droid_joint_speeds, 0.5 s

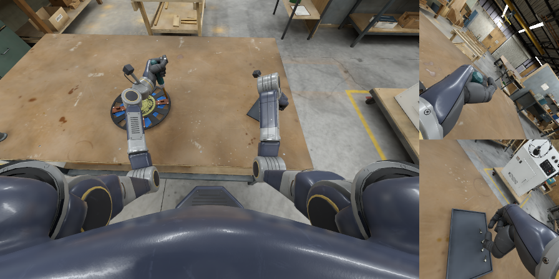R joints -1 31 2 81 -34 -94 58, 549 -307 785, 0 0 -100, 40 -91 0, 1, tips 17 35 107, 19 59 107, 7 43 74, -10 40 66, -21 39 60. L joints 12 23 0 82 69 -38 21, 660 168 956, 51 -86 -5, -86 -50 -6, 0, tips 34 -65 101, 20 -41 65, 5 -39 66, -9 -34 62, -22 -32 59. Torso joints 510. Base. Head 0 64. Camera 94 -1 1350, 44 0 -90, 0 -100 0

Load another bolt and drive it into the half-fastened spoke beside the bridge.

[0.00, 0.00, 0.00, 0.00, 0.00, 0.00, 0.00, 0.99, 0.000, 0.000, 0.000, 0.000, 0.000, 0.000, 0.000, 0.000, 0.000, 0.000, 0.000, 0.000, 0.000, 0.000, 0.000, 0.00, 0.00, 0.00, 0.00, 0.00, 0.00, 0.00, 1.00, 0.000, 0.000, 0.000, 0.000, 0.000, 0.000, 0.002, -0.002, 0.002, 0.000, 0.000, 0.000, 0.000, 0.000, 0.000, 0.000, 0.000, 0.000, 0.000, 0.00, 0.00]
